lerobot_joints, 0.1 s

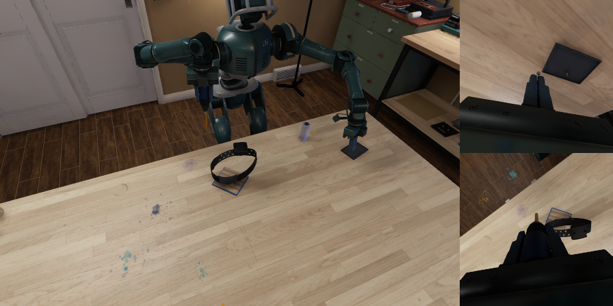R joints 132 62 -103 100 -66 111 -121, 399 -333 1107, 0 -1 -100, 34 94 -1, 38. L joints 87 34 -96 63 -99 74 -129, 632 277 840, 21 8 -98, -35 94 0, 2. Torso joints 321. Base. Camera 1221 -558 1691, -64 26 -72, 37 93 0
{"right_j1.pos": 132.1, "right_j2.pos": 62.2, "right_j3.pos": -102.9, "right_j4.pos": 99.5, "right_j5.pos": -66.5, "right_j6.pos": 111.0, "right_j7.pos": -120.8, "right_grip.pos": 34, "left_j1.pos": 87.3, "left_j2.pos": 33.9, "left_j3.pos": -95.6, "left_j4.pos": 62.5, "left_j5.pos": -98.7, "left_j6.pos": 74.3, "left_j7.pos": -128.7, "left_grip.pos": 2, "t1.pos": 320.9, "forward.pos": 0.0, "left.pos": 0.0, "turn_left.pos": 0.0}

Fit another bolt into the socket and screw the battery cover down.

{"right_j1.pos": 132.2, "right_j2.pos": 62.2, "right_j3.pos": -102.8, "right_j4.pos": 99.4, "right_j5.pos": -66.4, "right_j6.pos": 111.1, "right_j7.pos": -120.7, "right_grip.pos": 25, "left_j1.pos": 87.3, "left_j2.pos": 34.0, "left_j3.pos": -95.6, "left_j4.pos": 62.6, "left_j5.pos": -98.7, "left_j6.pos": 74.3, "left_j7.pos": -128.7, "left_grip.pos": 3, "t1.pos": 321.0, "forward.pos": 0.0, "left.pos": -29.7, "turn_left.pos": 0.0}
